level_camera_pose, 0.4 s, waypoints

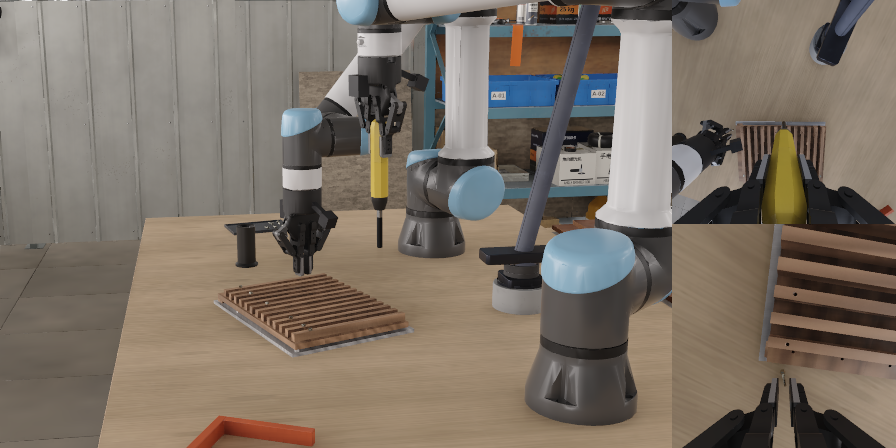R -67 492 1775, 0 100 -1, -78 0 -62, 11. L 76 236 1638, 2 100 1, 50 0 -86, 29. Camera 539, 0 23 97, 100 0 0
R483623694500600499422500438011 L519559659502600501550500414029

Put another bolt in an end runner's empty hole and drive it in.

R483627694 L519559659502600501550500414019
